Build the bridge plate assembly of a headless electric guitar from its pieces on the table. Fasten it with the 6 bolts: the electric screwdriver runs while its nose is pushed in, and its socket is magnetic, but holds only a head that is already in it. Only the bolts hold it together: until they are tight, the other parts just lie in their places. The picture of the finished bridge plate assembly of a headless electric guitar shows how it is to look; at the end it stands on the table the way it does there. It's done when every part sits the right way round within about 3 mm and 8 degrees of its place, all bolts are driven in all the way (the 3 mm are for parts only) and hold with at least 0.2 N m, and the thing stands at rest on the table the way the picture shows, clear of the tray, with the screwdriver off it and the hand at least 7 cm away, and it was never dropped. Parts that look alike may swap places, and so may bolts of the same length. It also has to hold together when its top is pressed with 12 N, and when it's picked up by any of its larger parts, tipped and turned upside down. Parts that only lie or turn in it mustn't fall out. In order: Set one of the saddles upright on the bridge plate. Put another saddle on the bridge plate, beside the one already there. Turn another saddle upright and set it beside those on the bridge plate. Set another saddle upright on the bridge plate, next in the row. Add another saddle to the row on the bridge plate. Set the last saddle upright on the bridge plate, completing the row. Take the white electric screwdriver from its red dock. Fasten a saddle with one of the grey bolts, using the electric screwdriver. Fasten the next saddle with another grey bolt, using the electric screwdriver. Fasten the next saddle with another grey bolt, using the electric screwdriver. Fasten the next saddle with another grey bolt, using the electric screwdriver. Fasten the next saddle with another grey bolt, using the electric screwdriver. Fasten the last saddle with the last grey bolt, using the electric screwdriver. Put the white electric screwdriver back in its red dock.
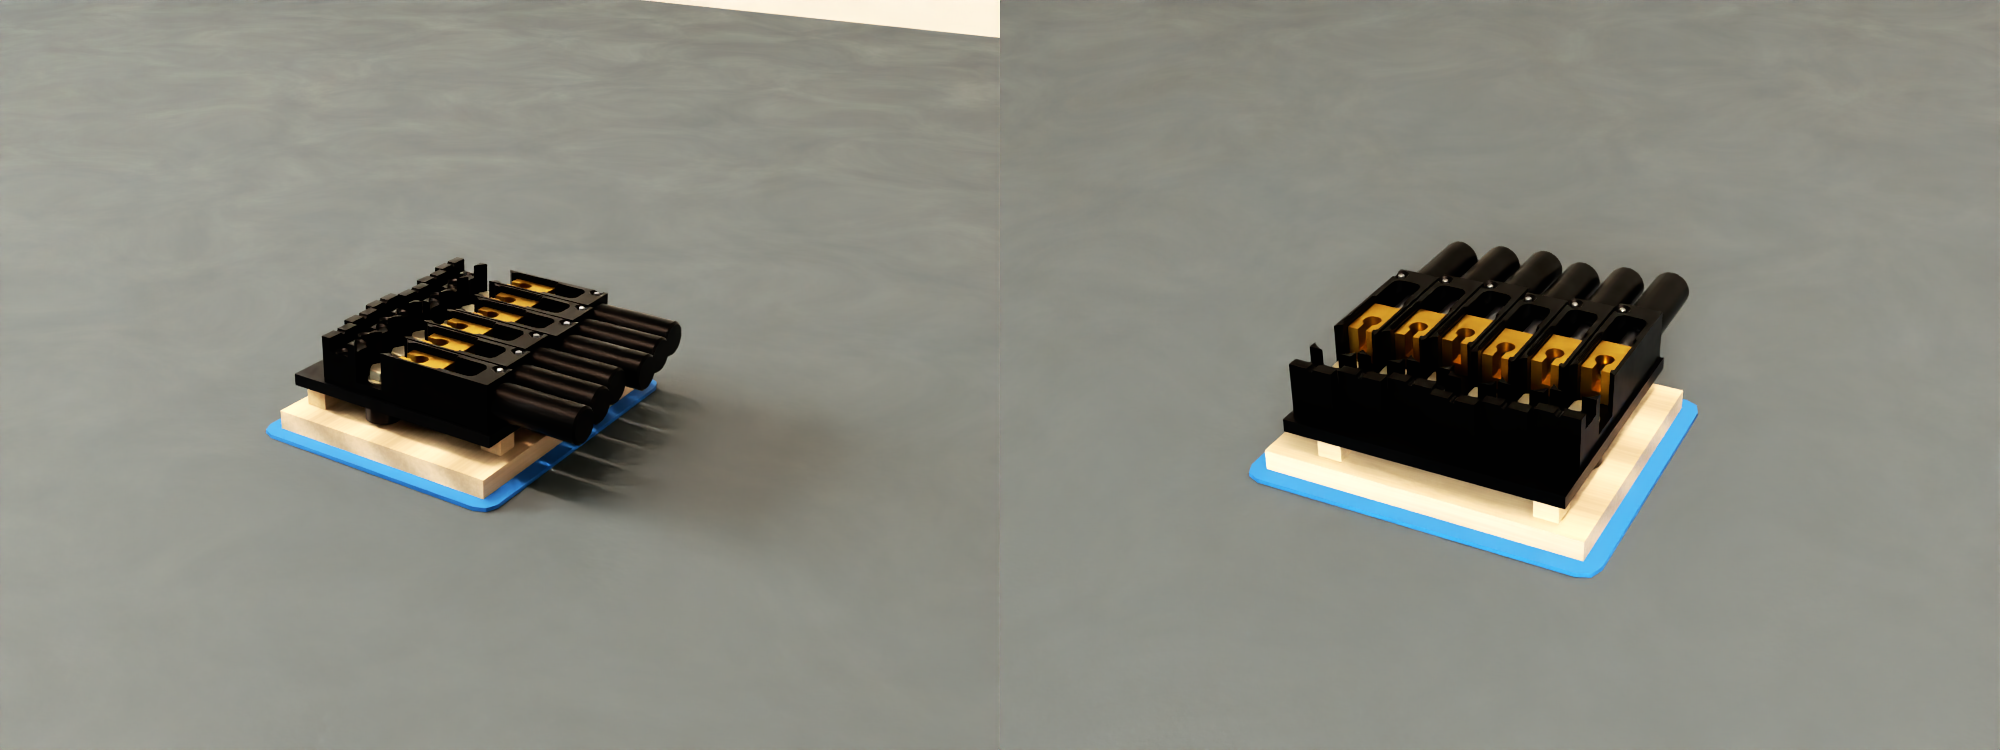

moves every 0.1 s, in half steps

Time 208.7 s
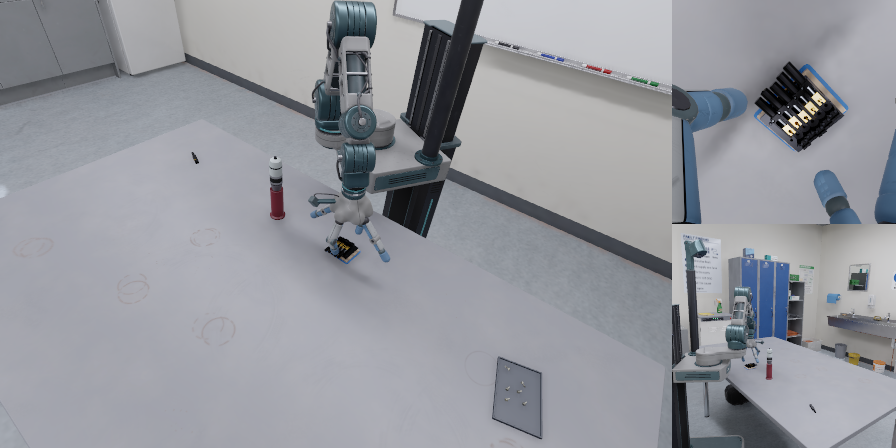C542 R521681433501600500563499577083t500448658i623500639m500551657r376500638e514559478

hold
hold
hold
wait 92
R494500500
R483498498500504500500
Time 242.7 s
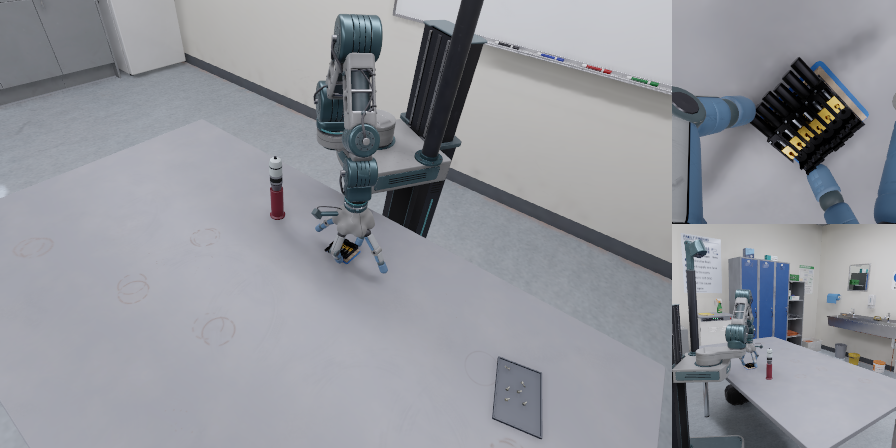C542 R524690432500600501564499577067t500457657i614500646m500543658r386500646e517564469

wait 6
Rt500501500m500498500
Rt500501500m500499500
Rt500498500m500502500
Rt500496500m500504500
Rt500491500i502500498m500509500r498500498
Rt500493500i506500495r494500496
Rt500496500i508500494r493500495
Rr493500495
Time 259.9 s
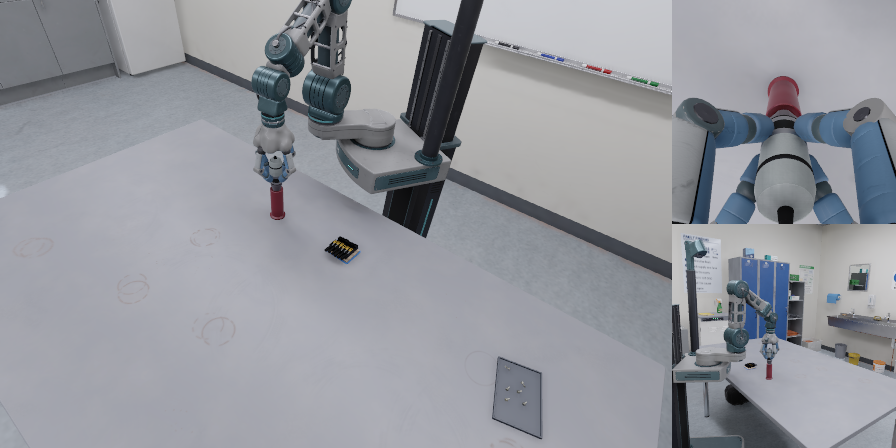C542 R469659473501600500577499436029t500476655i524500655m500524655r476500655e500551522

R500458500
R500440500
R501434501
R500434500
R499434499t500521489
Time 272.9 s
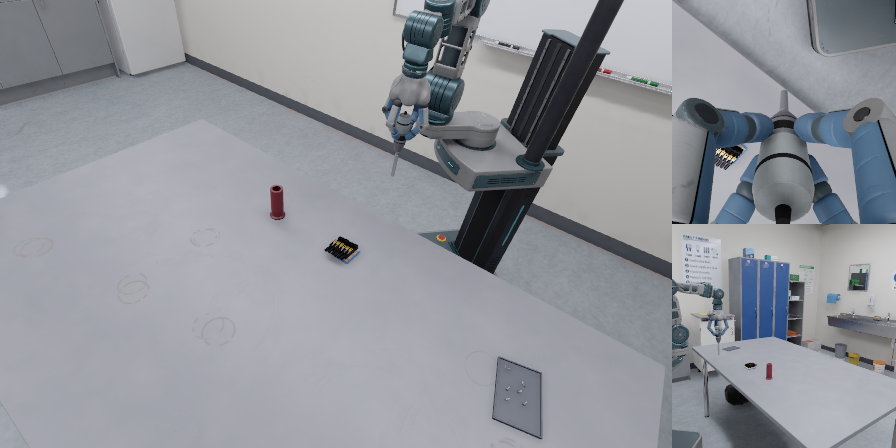C542 R555625486500600501572500431029t500475655i524500655m500524655r476500655e598551543

R493498513499502501500i466503478m501465476r534503477 B462498557
R484498520499506501500i466503478m501465476r534503477 B469498546
R476498529500508500500i466503478m501465476r534503477 B478499533
R472498534500510500500i466503478m501465476r534503477 B487499518
R468498538499512499500i466503478m501465476r534503477 B497499506
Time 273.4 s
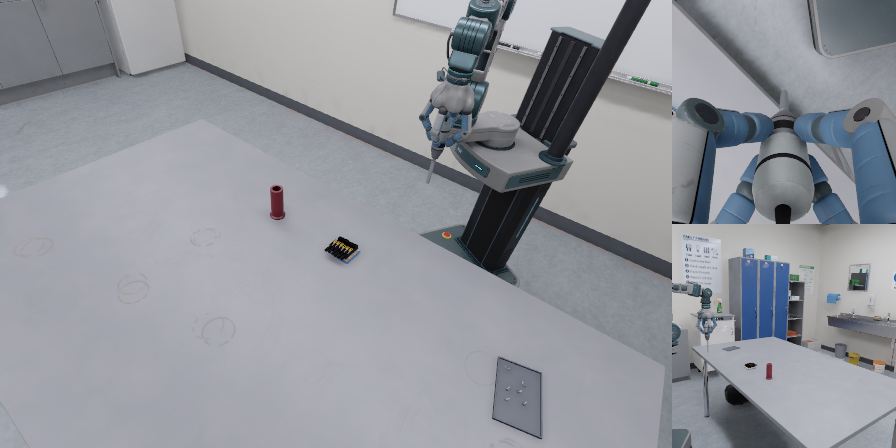C542 R581625480500600500581500441029t500475655i524500655m500524655r476500655e615552542

R473498532500510497500i466503478m501465476r534503477 B506499507
Ri466503478m501465476r534503477 B513500518
R504500490501498501500i466503478m501465476r534503477 B520500532
R519498477501492501500i466503478m501465476r534503477 B527500542
R523498475500490500500i466503478m501465476r534503477 B533501551
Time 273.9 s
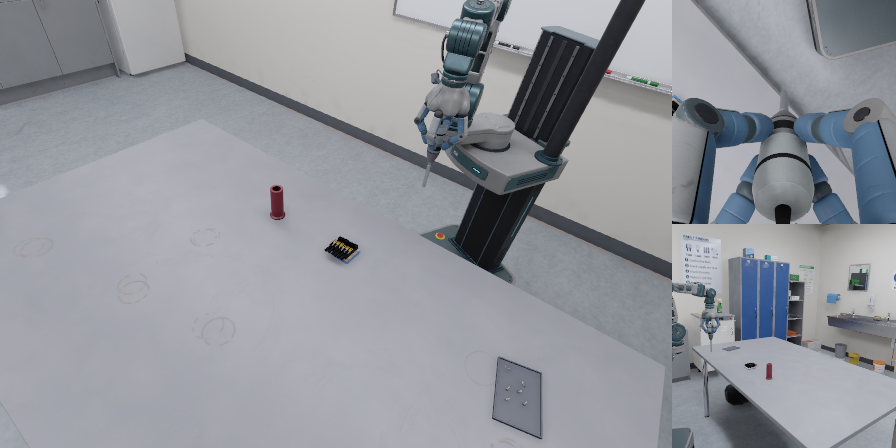C542 R577625471500600500584500446029t500475655i524500655m500524655r476500655e608552536

R523498475500492500500i466503478m501465476r534503476 B538502561
R525498479500492500500i466503478m501465476r534503476 B543502567
R521498484500492500500i466503478m501465476r534503477 B547503571
R515500489500494500500i466503478m501465476r534503477 B549503575
R514498491500496500500i466503478m501465476r534503477 B550503577
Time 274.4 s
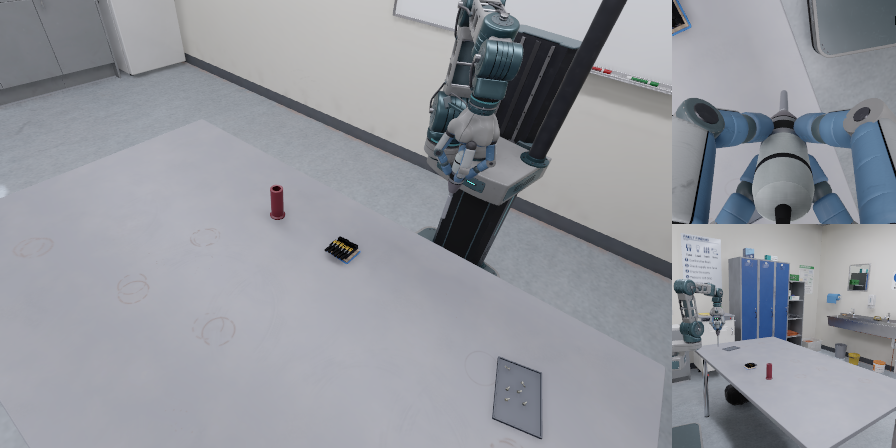C542 R585625437500600500597500477029t500475655i524500655m500524655r476500655e593551508

R511498494i466503478m501465476r534503477 B550504577
R506498497500498500500i466503478m501465476r534503477 B550504577
R501498501i466503478m501465476r534503477 B548503572
R494498503500502500500i466503478m501465476r534503477 B544503566
R487498505500504500500i466503478m501465476r534503477 B540503561
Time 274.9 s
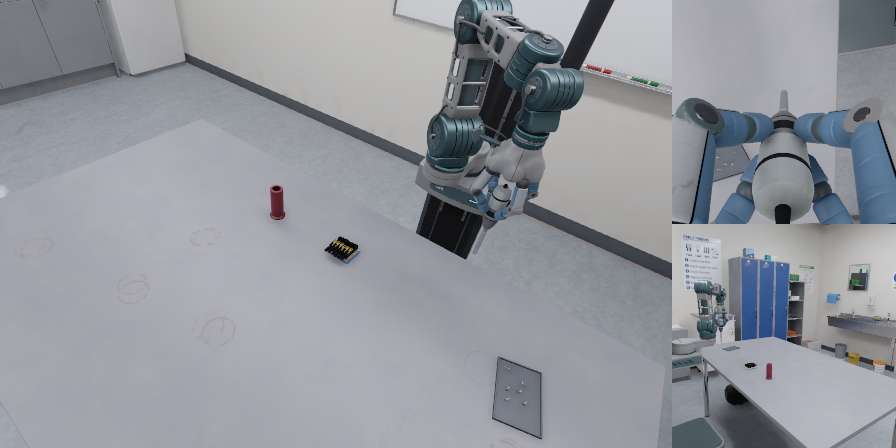C542 R598625406500600501600500506029t500475655i524500655m500524655r476500655e584551476

R485498505500506500500i466503478m501465476r534503477 B535502552
R478498504500508500500i466503478m501465476r534503477 B529502542
R472496504500508500500i466503478m501465476r534503477 B523501533
R472496504500508500500i466503478m501465476r534503477 B516501522
R466496504499510501500i466503478m501465476r534503477 B508501511
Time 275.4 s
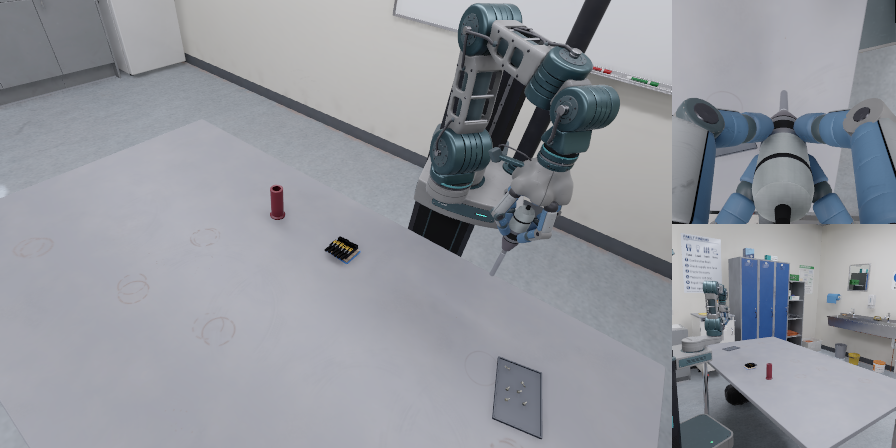C542 R603625391500600501599500515029t500475655i524500655m500524655r476500655e583551459

R465496506499510501500i466503478m501465476r534503477
R469496507499508499500i466503478m501465476r534503477
R479498502i466503478m501465476r534503477
R489498500500502500500i466503478m501465476r534503477
Ri466503478m501465476r534503477
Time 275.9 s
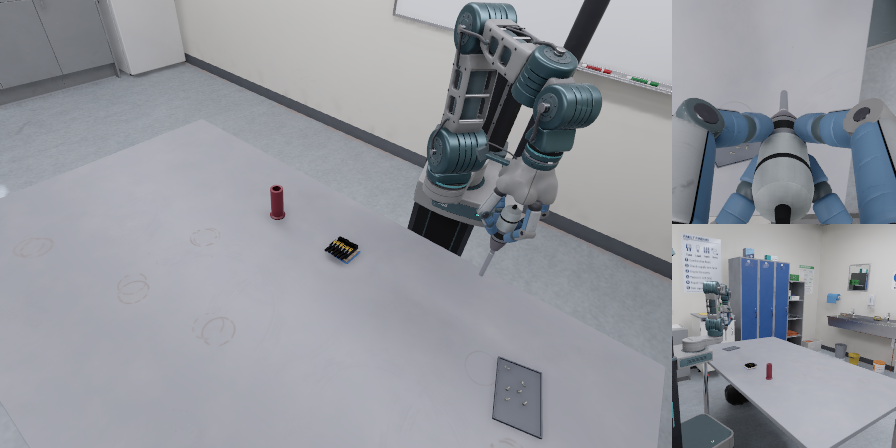C542 R596625391500600500600499509029t500475655i524500655m500524655r476500655e581552461

Ri466503478m501465476r534503477
Ri466503478m501465476r534503477
Ri466503478m501465476r534503477
Ri466503478m501465476r534503477
Ri466503478m501465476r534503477
Ri466503478m501465476r534503477 B500500500
Ri466503478m501465476r534503477
Ri466503479m501465477r534503477
Ri466503479m501465477r534503477
Ri466503478m501465476r534503477
R501496496i466503478m501465476r534503477
R505496486500498500500i466503478m501465476r534503476
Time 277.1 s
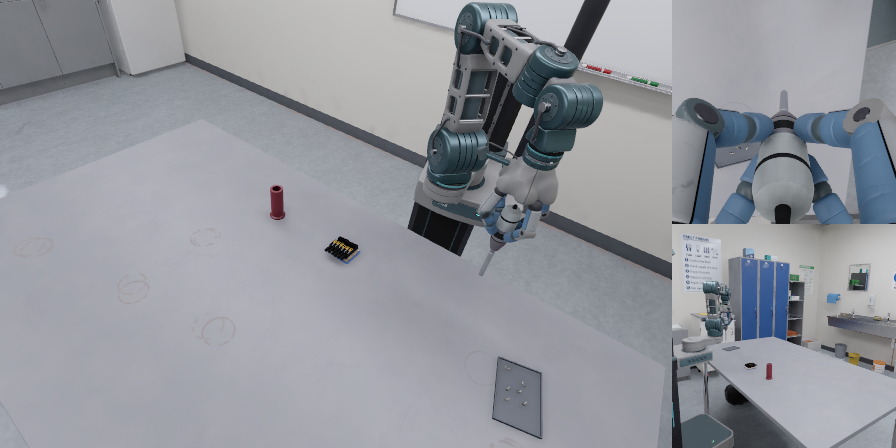C542 R596625391500600500600500509029t500475655i524500655m500524655r476500655e581552461

R511494467500494500500i466503478m501465476r534503476
R519490444500490500500i466503478m501465476r534503477
R524492427500488500500i466503478m501465476r534503477
R529496418500486500500i466503478r534503477
R530504414499486501500i466503479m501465477r534503477
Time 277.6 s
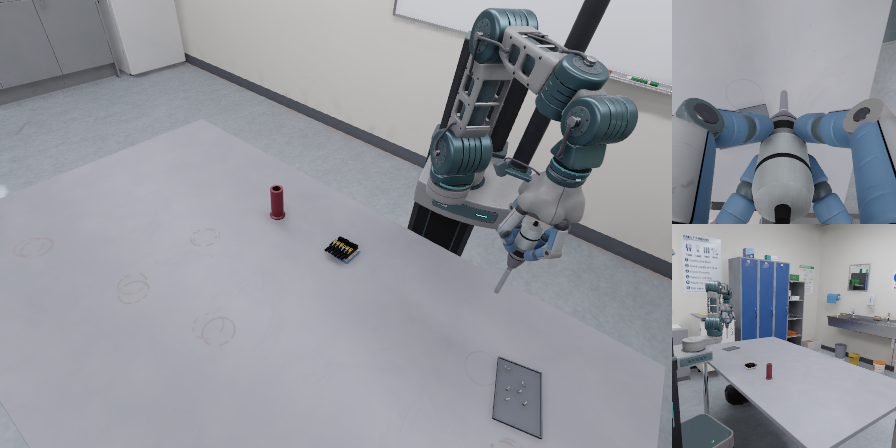C542 R601624375500600501598499518029t500475655i524500655m500524655r476500655e586551445

R530514414497486500500i466503479m501465477r534503477
R529526415497486500500t500519490i466503478r534503476
R525536420499486499500i466503478m501465476r534503477
R524546424499486499500i466503478r534503477
R523554428497488500500i467503479m501465477r534503477
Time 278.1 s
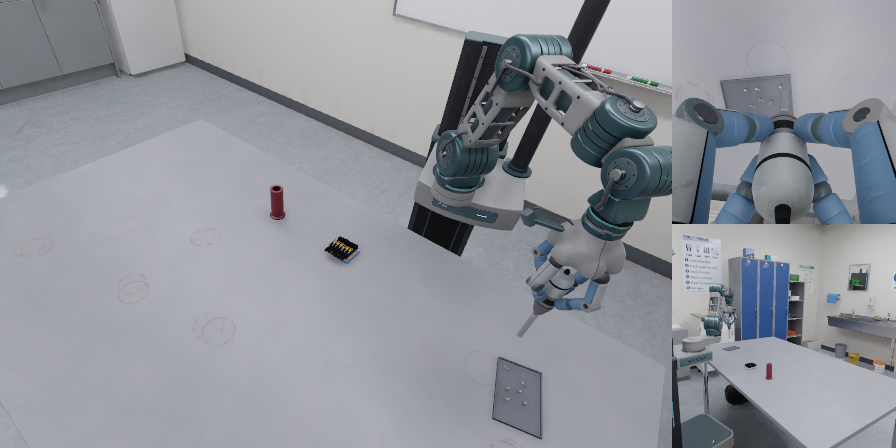C542 R609632353501600501595499531029t500475655i524500655m500524655r476500655e594556422

R523556434497490500500i467503479m501465477r534503477
R520554440497490500500i466503479m501465477r534503477
R515544448497492500500i466503479m501465477r534503477
R510530466497494500500i466503479m501465477r534503477
R506516481i467503479m501465477r534503477
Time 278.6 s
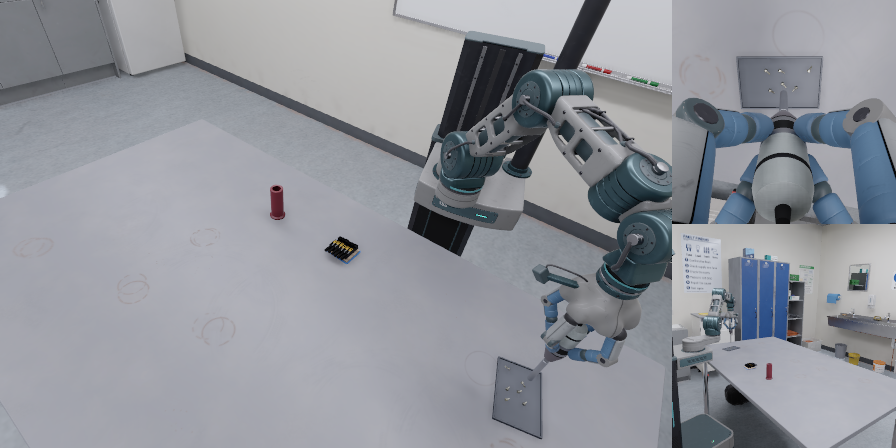C542 R613645338500600501592500539029t500475655i524500655m500524655r476500655e599565407

R501504493500498500500i467503478r534503476
Ri466503478r534503476
R500498500i466503479m501465477r534503477
R501498501i467503478r534503477
Ri467503478m501465477r534503477
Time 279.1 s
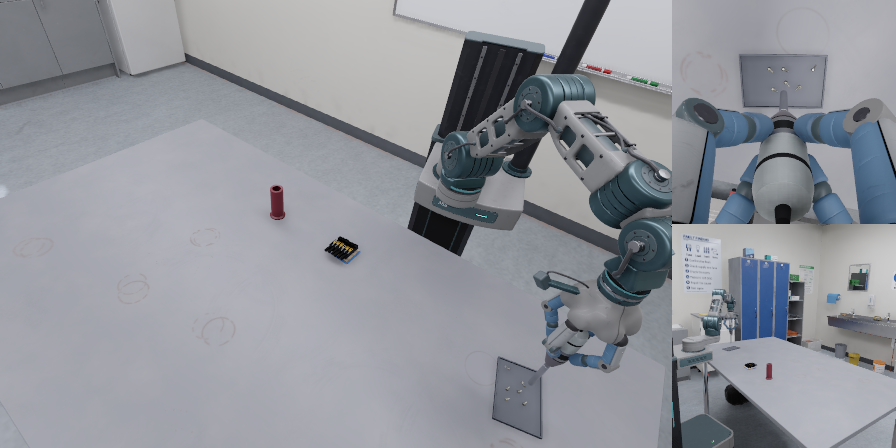C542 R613646337500600501592499539029t500475655i524500655m500524655r476500655e600565406

Ri467503479m501465477r534503477
Ri467503479m501465477r534503477
Ri466503479m501465477r534503477
Ri466503478m501465477r534503477
Ri466503478m501465477r534503477
Ri467503478m501465477r534503477
Ri467503479m501465477r534503477
Ri467503479m501465477r534503477
Ri466503479m501465477r534503477
Ri466503478m501465477r534503477
Ri466503478m501465477r534503477
Ri467503478m501465477r534503477
Ri467503478m501465477r534503477
Ri467503479m501465477r534503477
Ri467503479m501465477r534503477
Ri467503478m501465477r534503477
Ri466503478m501465477r534503477
Ri467503478m501465477r534503477
Ri467503478m501465477r534503477
Ri467503478m501465477r534503477
Ri467503479m501465477r534503477
Ri467503479m501465477r534503477
Ri467503478m501465477r534503477
Ri467503478r534503477
Ri467503478r534503477
Ri467503479r534503477
Ri467503479r534503477
Ri467503478r534503477
Ri467503478r534503477
Ri467503478r534503477
Ri467503479r534503477
Ri467503479r534503477
Ri467503478r534503477
Ri467503478r534503477
Ri467503478r534503477
Ri467503479r534503477
Ri467503479r534503477
Ri467503478r534503477
Ri467503478r534503477
Ri467503478r534503477
Ri467503478r534503477
Ri467503478r534503477
Ri467503478r534503477
Ri467503479r534503477
Ri467503479r534503477
Ri467503478r534503477
Ri467503478r534503477
R500498500500502500500i467503478r534503477
R500508494500516500500i467503478r534503477
R499520486500536500500i467503478r534503477
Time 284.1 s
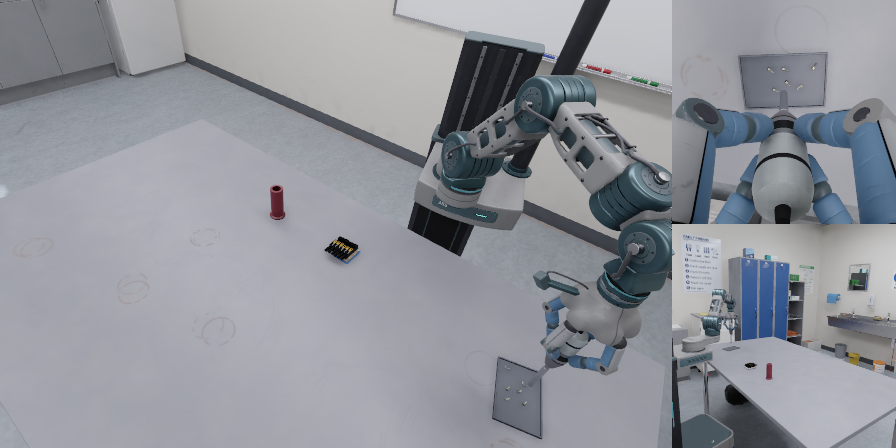C542 R614647337500600501595500532029t500475655i524500655m500524655r476500655e600566406

R499532480500552500500i467503479r534503477
R498536479499560501500i467503479r534503477
R499536486499548501500i467503478r534503477
R500530492500528500500i467503478r534503477
R500516497499512499500i467503478r534503477
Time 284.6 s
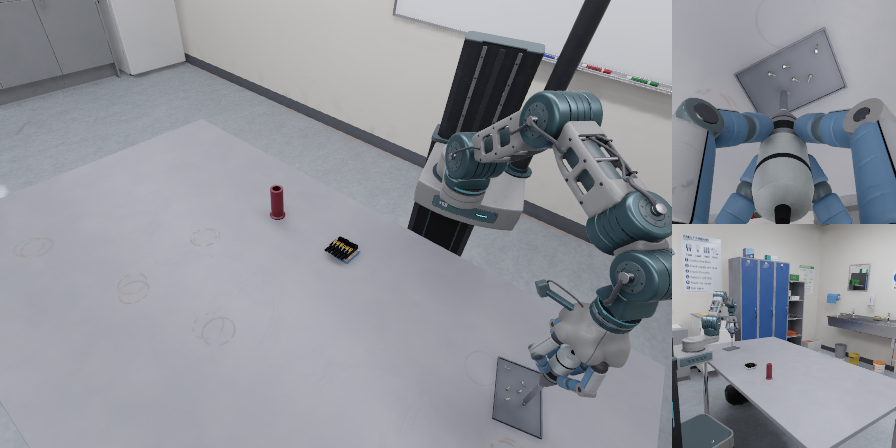C542 R613657332500600501600500493029t500475655i524500655m500524655r476500655e602570400

R500504500i467503479r534503477
Ri467503479r534503477
R500498500500500500500i467503479r534503477
Ri467503478r534503477
Ri467503478r534503477
Ri467503479r534503477
Ri467503479r534503477
Ri467503479r534503477
Ri467503478r534503477
R500500500i467503478r534503477
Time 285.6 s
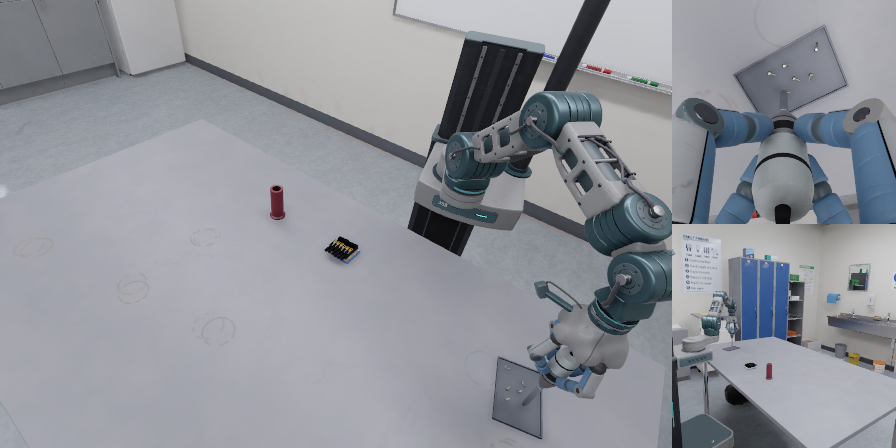C542 R614657332500600500600500492029t500475655i524500655m500524655r476500655e602570400

R500502500i467503479r534503477
Ri467503479r534503477
R500500503i467503479r534503477
R500502503i467503479r534503477
R500502500i467503479r534503477
